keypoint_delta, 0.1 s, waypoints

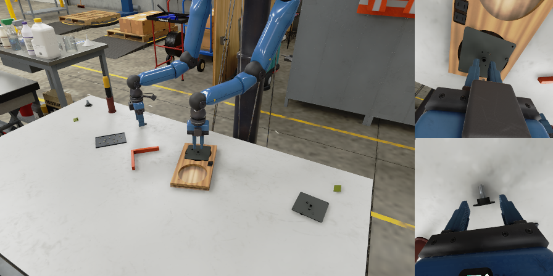R -364 757 1310, 0 100 0, 40 0 -92, 63. L -38 726 1035, -1 100 1, -100 -1 0, 21. Base. Camera 791, 0 55 83, 100 -1 0

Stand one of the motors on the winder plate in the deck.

R500507500498499505502499496 L500501499500499501500499500 B500500500
